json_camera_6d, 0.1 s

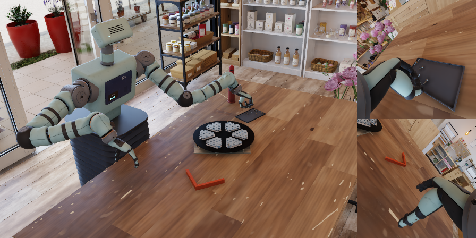R -211 176 1497, 8 87 48, 89 15 -42, 81, tips 13 -11 103, 18 87 105, 3 89 105. L 389 -55 2082, 6 97 24, -99 8 -8, 0, tips 15 -31 87, 17 -41 85, 5 -37 60. Base. Camera 1007, -7 -87 -48
{"right": {"position": [-0.211, 0.176, 1.497], "rotation": [0.441, -0.460, 0.770, 0.894, 0.153, -0.421], "gripper": 0.081, "thumb": [0.013, -0.011, 0.103], "index": [0.018, 0.087, 0.105], "middle": [0.003, 0.089, 0.105]}, "left": {"position": [0.389, -0.055, 2.082], "rotation": [0.092, 0.231, -0.968, -0.994, 0.080, -0.076], "gripper": 0.000, "thumb": [0.015, -0.031, 0.087], "index": [0.017, -0.041, 0.085], "middle": [0.005, -0.037, 0.060]}, "base": [0.000, 0.000, 0.000]}

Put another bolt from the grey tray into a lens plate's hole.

{"right": {"position": [-0.211, 0.176, 1.497], "rotation": [0.441, -0.461, 0.770, 0.894, 0.152, -0.421], "gripper": 0.081, "thumb": [0.013, -0.011, 0.103], "index": [0.018, 0.089, 0.104], "middle": [0.003, 0.089, 0.105]}, "left": {"position": [0.389, -0.053, 2.085], "rotation": [0.049, 0.230, -0.972, -0.997, 0.064, -0.035], "gripper": 0.000, "thumb": [0.015, -0.026, 0.090], "index": [0.015, -0.053, 0.091], "middle": [0.005, -0.037, 0.062]}, "base": [0.000, 0.000, 0.000]}
